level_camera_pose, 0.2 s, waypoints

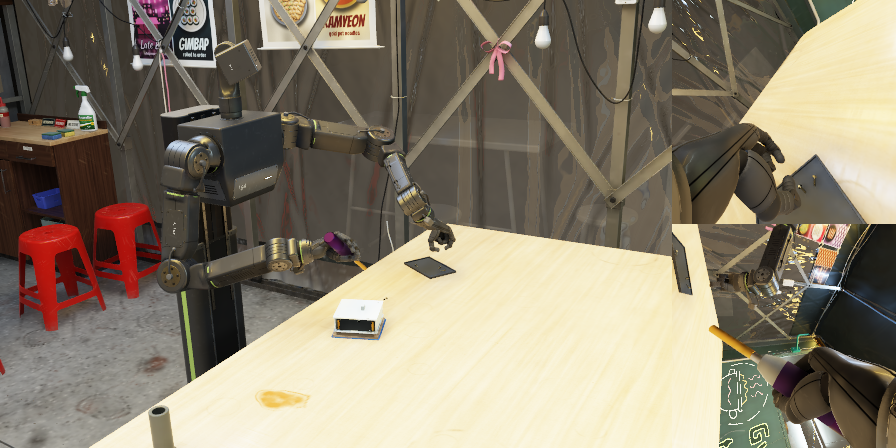R 23 654 1719, 84 39 -37, 54 -65 54, 0, tips 13 37 101, 18 42 104, 5 37 101, -10 40 102, -23 39 90. L 286 771 2041, 1 100 0, -89 1 -46, 9, tips 14 -24 91, 15 -55 91, 5 -36 62, -8 -34 56, -18 -33 50. Base. Camera 837, -1 31 95, 100 5 0
R506664680584539463554435554000t500500500i500500500m500500500r500500500l500500500 L571693760501600500411501454009t500500500i500500500m500500500r500500500l500500500 B500500500

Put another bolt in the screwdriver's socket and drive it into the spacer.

R506663680584539463554435553000t502525487i498477487m499498499l498499499 L572693760501600500411501454009i499500500
